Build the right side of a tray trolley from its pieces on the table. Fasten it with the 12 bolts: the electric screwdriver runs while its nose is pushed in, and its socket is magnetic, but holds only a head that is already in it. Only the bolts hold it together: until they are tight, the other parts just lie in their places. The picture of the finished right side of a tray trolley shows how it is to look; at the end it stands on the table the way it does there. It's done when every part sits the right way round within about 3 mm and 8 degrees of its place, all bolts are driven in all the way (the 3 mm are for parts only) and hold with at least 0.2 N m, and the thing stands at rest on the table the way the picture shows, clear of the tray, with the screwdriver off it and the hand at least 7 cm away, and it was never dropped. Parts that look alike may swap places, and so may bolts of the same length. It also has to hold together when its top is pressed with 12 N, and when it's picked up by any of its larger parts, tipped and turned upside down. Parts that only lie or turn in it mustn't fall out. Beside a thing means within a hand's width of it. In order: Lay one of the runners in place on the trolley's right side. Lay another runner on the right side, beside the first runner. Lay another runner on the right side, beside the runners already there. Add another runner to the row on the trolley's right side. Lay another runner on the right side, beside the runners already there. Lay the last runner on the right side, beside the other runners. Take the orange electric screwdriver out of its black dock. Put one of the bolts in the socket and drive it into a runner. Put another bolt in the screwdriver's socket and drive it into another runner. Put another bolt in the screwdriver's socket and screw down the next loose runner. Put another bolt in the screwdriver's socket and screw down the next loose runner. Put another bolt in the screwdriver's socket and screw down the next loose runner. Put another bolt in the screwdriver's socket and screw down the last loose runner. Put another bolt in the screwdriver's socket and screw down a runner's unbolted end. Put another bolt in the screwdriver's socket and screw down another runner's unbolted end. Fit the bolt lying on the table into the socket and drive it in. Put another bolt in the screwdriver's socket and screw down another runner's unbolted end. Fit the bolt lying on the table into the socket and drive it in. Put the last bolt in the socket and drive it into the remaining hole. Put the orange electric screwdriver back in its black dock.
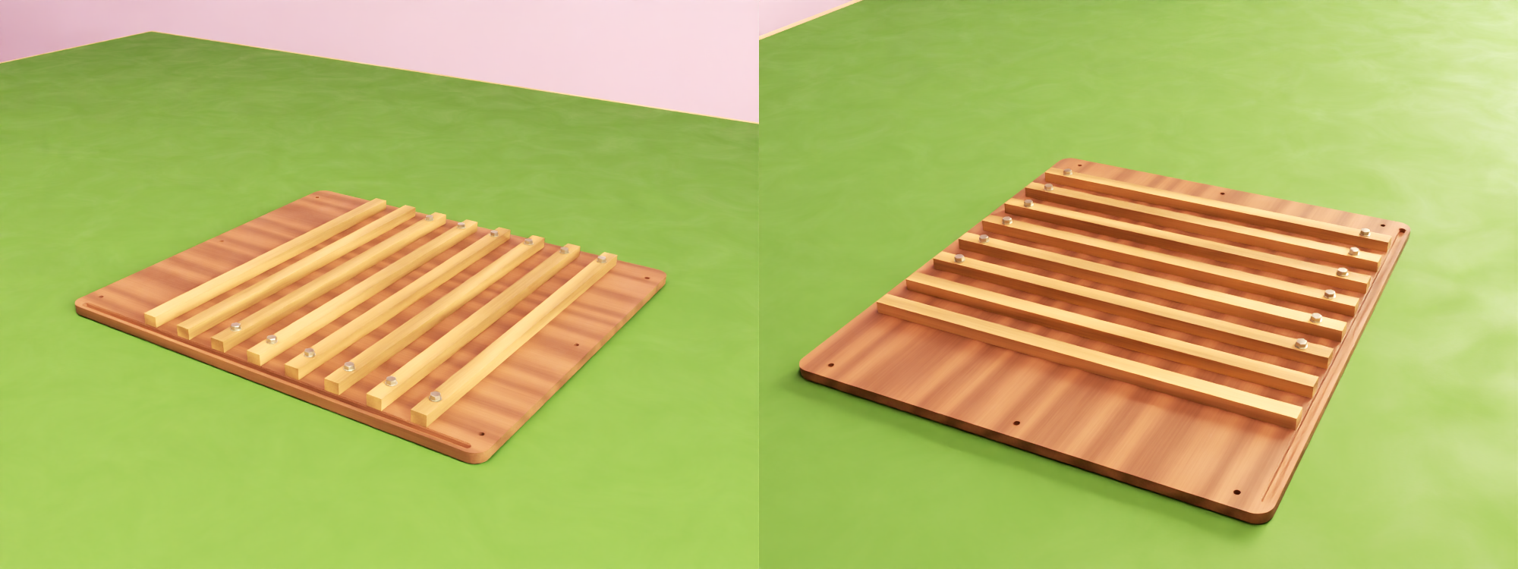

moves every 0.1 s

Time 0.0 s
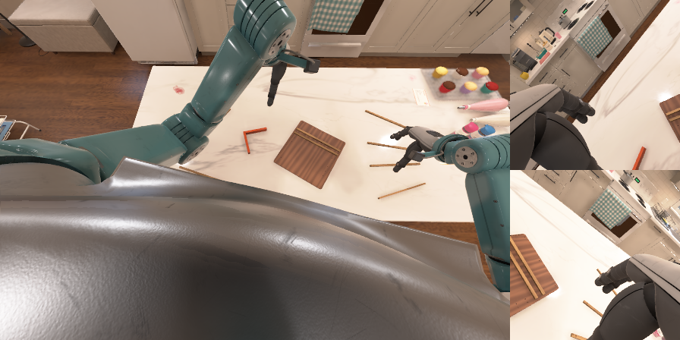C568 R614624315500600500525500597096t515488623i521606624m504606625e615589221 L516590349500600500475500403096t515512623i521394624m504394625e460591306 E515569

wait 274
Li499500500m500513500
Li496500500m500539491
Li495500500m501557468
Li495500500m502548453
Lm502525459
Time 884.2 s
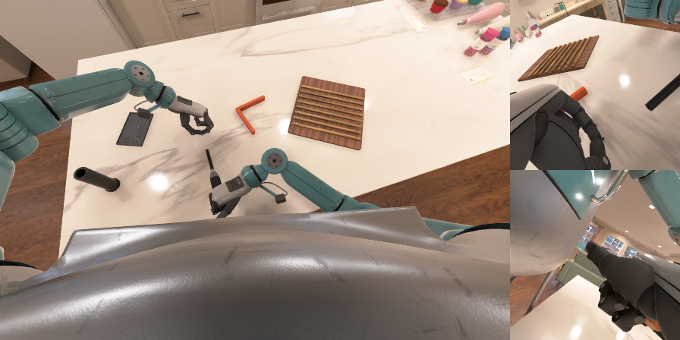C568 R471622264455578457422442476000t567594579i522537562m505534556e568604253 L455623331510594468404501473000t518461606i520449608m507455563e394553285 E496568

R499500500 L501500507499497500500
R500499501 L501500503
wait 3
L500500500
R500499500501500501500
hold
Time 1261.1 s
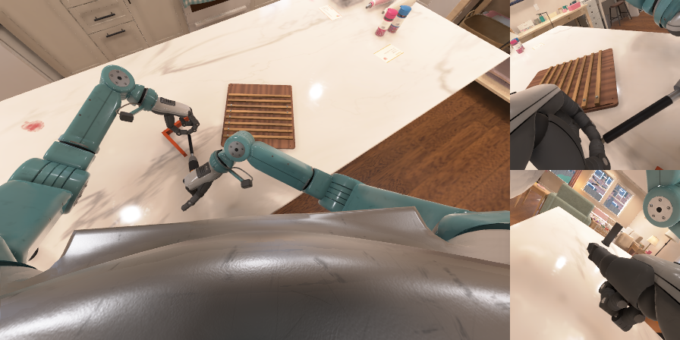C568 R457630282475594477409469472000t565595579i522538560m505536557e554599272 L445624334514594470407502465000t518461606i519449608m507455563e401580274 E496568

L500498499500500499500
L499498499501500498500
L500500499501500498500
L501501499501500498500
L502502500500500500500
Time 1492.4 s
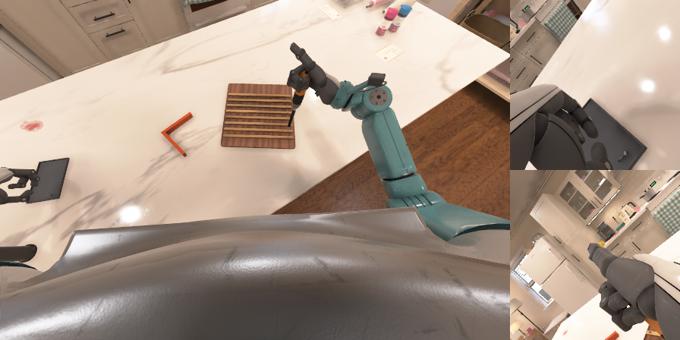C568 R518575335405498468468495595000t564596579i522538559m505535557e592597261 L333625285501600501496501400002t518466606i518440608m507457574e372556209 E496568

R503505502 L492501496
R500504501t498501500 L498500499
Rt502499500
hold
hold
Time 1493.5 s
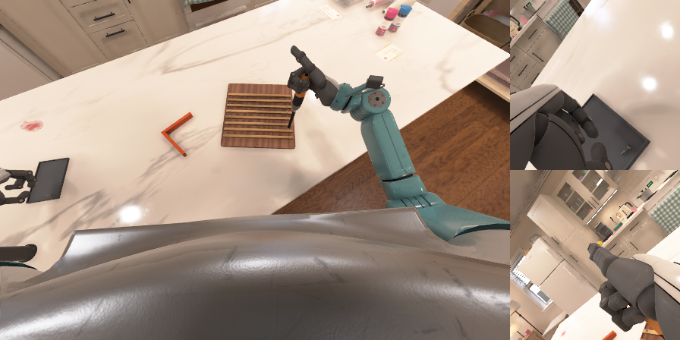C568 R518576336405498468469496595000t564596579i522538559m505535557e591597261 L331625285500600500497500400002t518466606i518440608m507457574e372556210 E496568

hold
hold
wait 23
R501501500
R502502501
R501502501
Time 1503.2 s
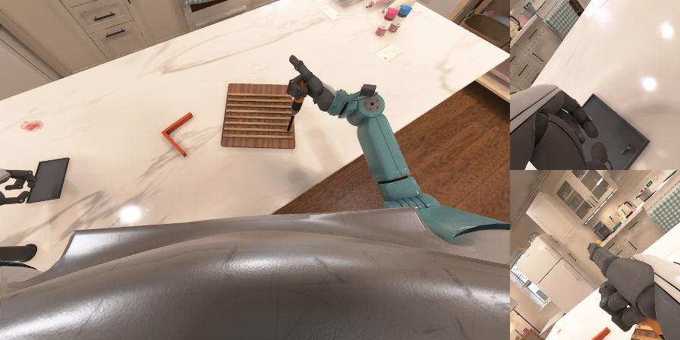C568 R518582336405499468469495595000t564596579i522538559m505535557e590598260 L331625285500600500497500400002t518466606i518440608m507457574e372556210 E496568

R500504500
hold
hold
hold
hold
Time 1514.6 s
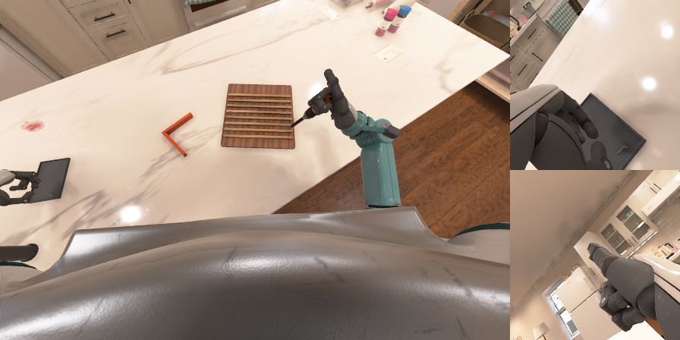C568 R530576319407488466474459587000t565596579i522538559m505535557e579605244 L332628285500600500497500400000t518464605i518442607m507457573e372557210 E496568

L507518497i501504498m500500497
L506517497t500497499m500500497
L503514499t499503502i499497502m500500503
L501509500t500503502
L500505500m500501503
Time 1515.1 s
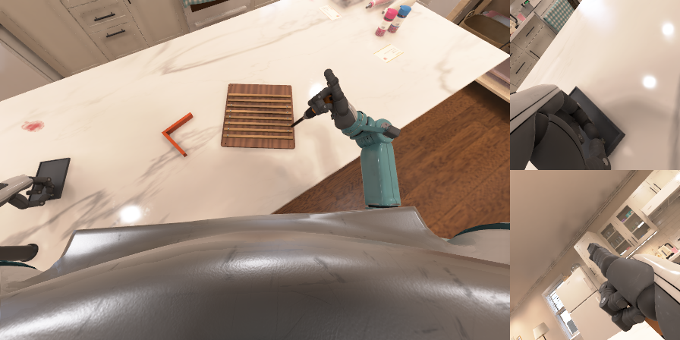C568 R530576319407488466473459587000t565596579i522538559m505535557e579605244 L334636284499600500497500400000t518462605i519443607m507457573e374561209 E496568

L500502501m500500502
L500501503
L500501504
L500501505
L500501505
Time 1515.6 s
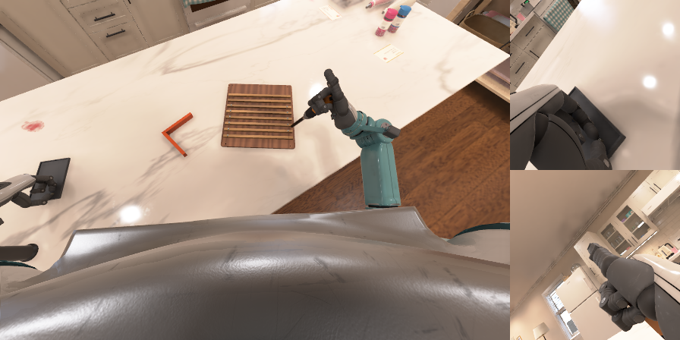C568 R530576319407488466474459587000t565596579i522538559m505535557e579605244 L335636285499600500497500400000t518463606i518442608m507457574e374562211 E496568

L500501505
L500501503
L500501501
hold
L500501500
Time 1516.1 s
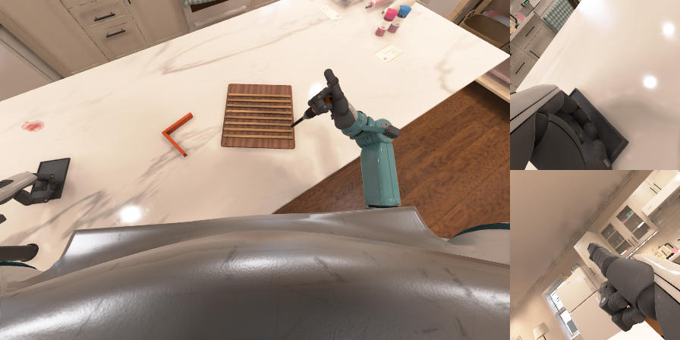C568 R530576319407488466474459587000t565596579i522538559m505535557e579605244 L335637287499600500497500400000t518463606i518442608m507457574e373562212 E496568

hold
hold
hold
hold
hold
Li500500501
hold
hold
hold
hold
hold
Li500499501
hold
hold
hold
hold
hold
Li499499500
hold
hold
Li499499501
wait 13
L500502500
hold
Li499498502
hold
hold
hold
hold
hold
Lt500496500i501504500
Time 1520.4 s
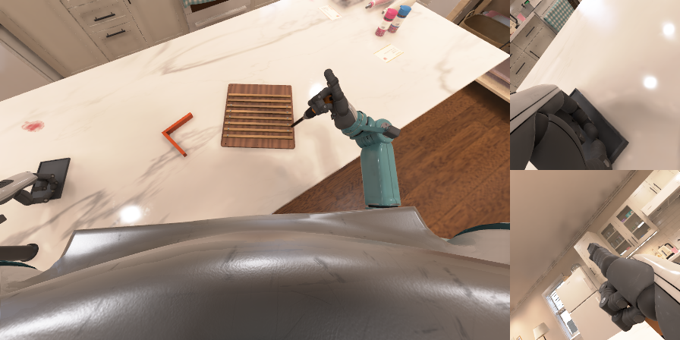C568 R528578319407488465473459587000t565596579i522538559m505535557e578606245 L333638285499600500498500400000t518463606i518443608m507457574e373563211 E496568

Li501505500
hold
L500503499t500500499i500500499
Lt500498498i500502498m500500498
Lm500500497
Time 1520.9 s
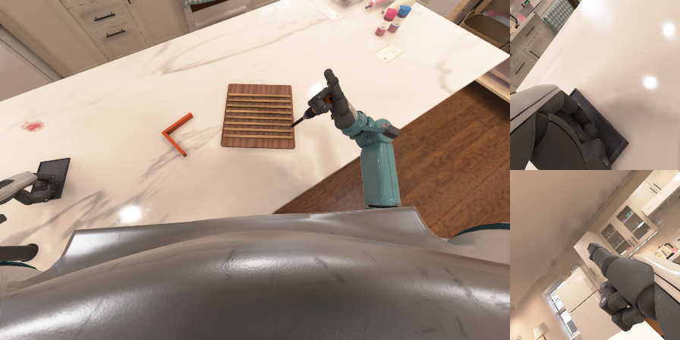C568 R528578319407488465473459587000t565596579i522538559m505535557e578606245 L333638285499600500498500400000t518462606i519445607m507457574e373563211 E496568

hold
Lm500500497
Lt501497499i501503499m500500497
Lt501496498m500500497
Li501504499m500500497
Lm500500497
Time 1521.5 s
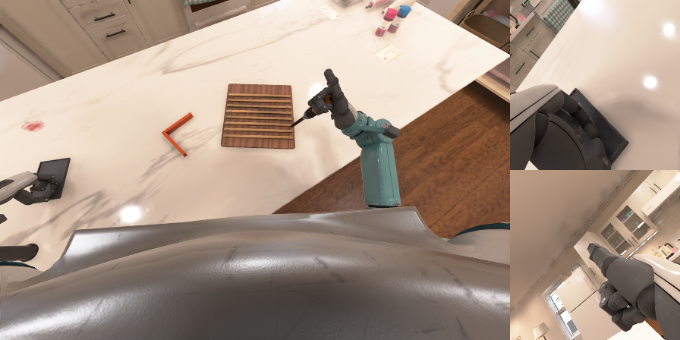C568 R530576319407488466474459587000t565596579i522538559m505535557e579605244 L334637287499600500498500400000t518461605i519445607m507457569e373562212 E496568

L500501499m500500497
L500500499m500500497
L500497500t500495498m500500497
L500493500i500504498m500499498
L500488501i500505498m500499498e496490498
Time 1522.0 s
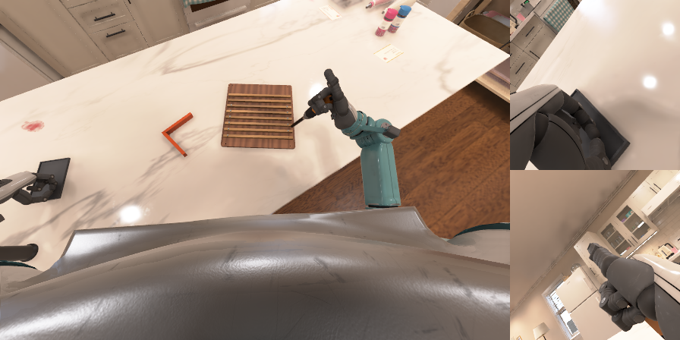C568 R530576319407488466474459587000t565596579i522538559m505535557e579605244 L335635287499600500497500400000t518461605i519445608m507456564e373561212 E496568

L500484500t501495498
L500483500m500499499
L500486499
L499491500
L500496500i501505497
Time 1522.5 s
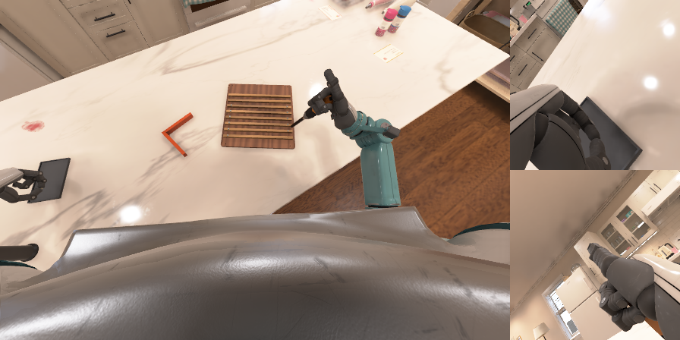C568 R528578319407488465473459587000t565596579i522538559m505535557e578606245 L333630285499600500498500400000t518461606i519446608m507455563e371558208 E496568

hold
hold
hold
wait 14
R496499498502499499500 L502500501500501499500
R490499496504498497500 L505500502
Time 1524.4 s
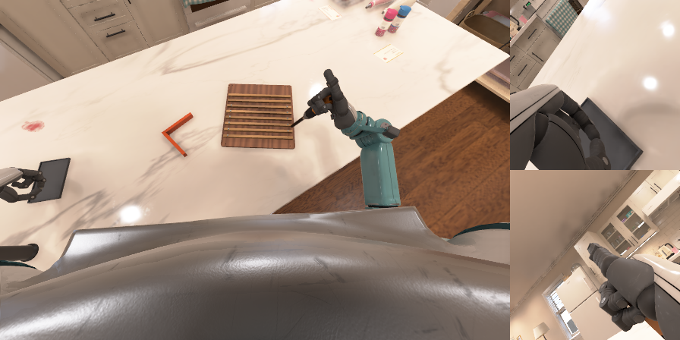C568 R530577319407489466473458587000t565596579i522538559m505535557e579605245 L335628287500600500497500400000t518461606i519446608m507455563e372557210 E496568

R480498492508495494500 L510499505500502499500
R471497488512493492500 L516499507500504499500
R463498482516491490500 L521499509500505498500
R458500477518488489500 L524499511500506498500
R457503474521486489500 L525499512500506498500e497495504
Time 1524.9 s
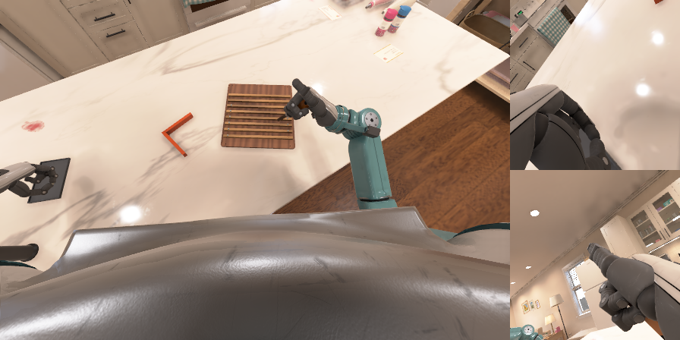C568 R513577310413512452454445570000t565596579i522538559m505535557e577605250 L344627291502600500490500401000t518461606i519446608m507455563e372556210 E496568

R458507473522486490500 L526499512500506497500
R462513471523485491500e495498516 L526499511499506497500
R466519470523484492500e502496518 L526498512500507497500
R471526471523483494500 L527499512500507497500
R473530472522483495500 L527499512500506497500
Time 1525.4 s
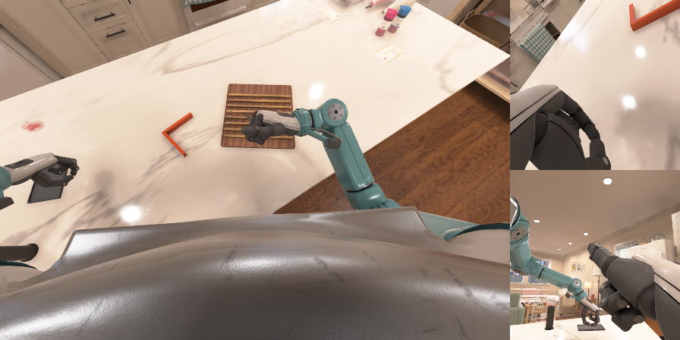C568 R494587294433546442430433527000t564596579i522539559m505535557e574604258 L359627297507600498478500403000t518461606i519446608m507455563e370554213 E496568

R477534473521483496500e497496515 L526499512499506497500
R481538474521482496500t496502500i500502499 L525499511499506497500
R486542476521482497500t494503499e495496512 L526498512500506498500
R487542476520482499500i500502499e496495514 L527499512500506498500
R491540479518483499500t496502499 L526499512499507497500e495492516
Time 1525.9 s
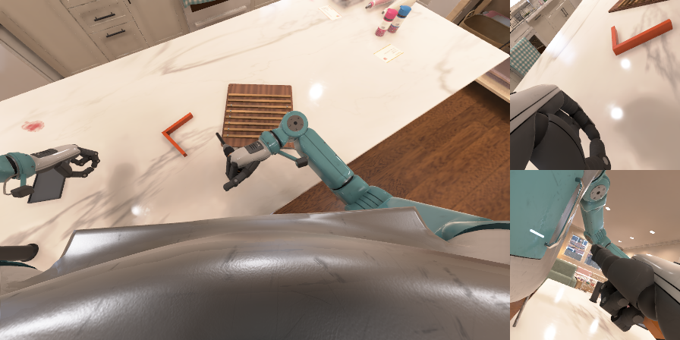C568 R484609280455571445426436478000t560598579i523539559m505535558e571602265 L373626304511599496467500406000t518461606i519446608m507455563e369552219 E496568

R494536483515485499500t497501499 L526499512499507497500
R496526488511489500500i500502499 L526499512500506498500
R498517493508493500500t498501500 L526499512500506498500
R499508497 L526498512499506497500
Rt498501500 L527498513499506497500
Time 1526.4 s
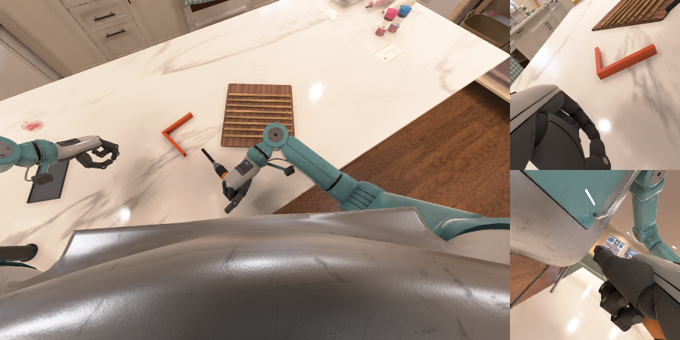C568 R483622275465580452432443454000t557599578i523540558m505535558e568601267 L387625310515599493456500410000t518461606i519446608m507455563e368552227 E496568

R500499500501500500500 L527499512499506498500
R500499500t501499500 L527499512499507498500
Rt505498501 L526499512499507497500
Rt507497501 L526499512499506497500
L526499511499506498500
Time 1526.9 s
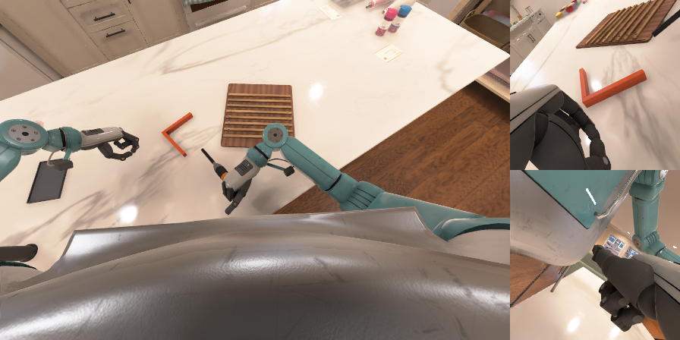C568 R483622274465581452432443454000t560598579i523540558m505535558e568601267 L402625316518598489445500416000t518461606i519446608m507455563e371562234 E496568

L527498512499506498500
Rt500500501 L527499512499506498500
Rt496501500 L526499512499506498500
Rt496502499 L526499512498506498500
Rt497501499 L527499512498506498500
